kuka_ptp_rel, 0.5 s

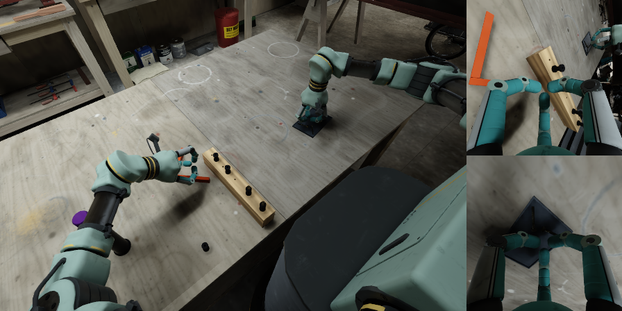R joints 58 52 -63 87 -144 109 156, 516 -371 35, 0 0 -100, 94 33 0, 14, tips 0 -15 132, 13 7 133, -13 7 133. L joints 63 40 -72 80 -85 65 -79, 573 108 94, 9 -76 -64, 8 -64 77, 12, tips 0 14 133, 12 -7 132, -12 -7 132. Torso joints 340. Base. Camera 151 245 661, 51 -35 -78, -61 -79 -5

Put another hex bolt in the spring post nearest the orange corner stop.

R: PTP_REL {A1 -2.76, A2 -1.08, A3 0.67, A4 -0.23, A5 -1.25, A6 -1.57, A7 4.28}
R: GRIP(13.6)
